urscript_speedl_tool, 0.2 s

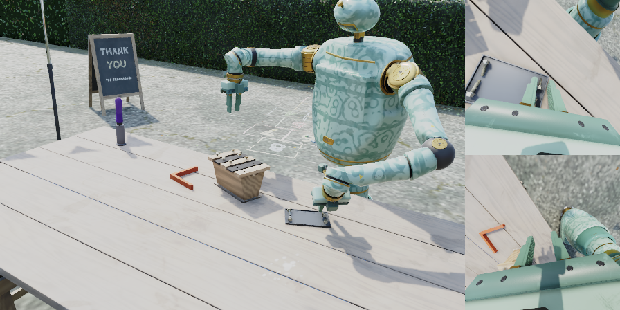R 23 456 1648, 0 100 0, 78 0 63, 34. L 339 653 1176, 7 79 61, 100 -8 0, 21. Base. Camera 692, 2 38 93, 100 -4 0

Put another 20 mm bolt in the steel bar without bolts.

speedl(in_tool([0.000, 0.000, 0.000, 0.00, 0.00, 0.00]), a=5) # right
rq_move(177) # right
speedl(in_tool([-0.004, 0.000, 0.001, -0.01, 0.00, 0.02]), a=5) # left
rq_move(206) # left
set_base([0.000, 0.000, 0.00])
